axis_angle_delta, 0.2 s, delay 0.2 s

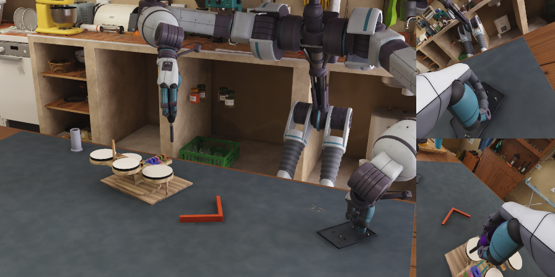R 677 -317 1040, -3 -1 -100, 94 34 -3, 25, tips 23 35 153, 33 80 154, 9 81 154. L 720 332 772, -3 2 -100, 91 42 -2, 0, tips 24 -50 133, 28 -66 135, 9 -55 84. Base. Camera 2017 472 1547, -84 -41 -37, -44 90 0

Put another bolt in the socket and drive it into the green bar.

right position: 0.0 0.0 0.1; gripper: 1.0; thumb: 0.1 2.7 -0.9; index: -0.2 -1.3 -0.4; middle: 0.0 -1.4 -0.6
left position: 0.1 -0.4 0.8; rotation: -0.20 -0.15 0.97 7.7; thumb: 0.0 -0.1 -0.1; index: 0.0 0.2 -0.1; middle: 0.0 0.0 0.0
base: 0.0 0.0 0.0
